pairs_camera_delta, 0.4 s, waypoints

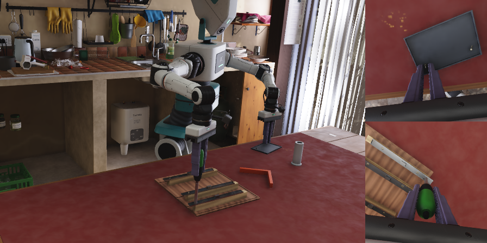R 52 165 1330, -6 96 28, -52 21 -83, 30. L 443 103 2078, -5 96 29, -82 12 -56, 12. Base. Camera 702, 5 -95 -29

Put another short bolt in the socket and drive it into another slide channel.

R: position x=+1 y=+3 z=+1 rotation rx=+0.5 ry=-0.4 rz=-0.5 grip=-10 | L: position x=+0 y=+1 z=+0 rotation rx=+0.1 ry=-0.5 rz=-0.1 grip=-6 | base forward=+0 left=+0 turn_left=+0.0
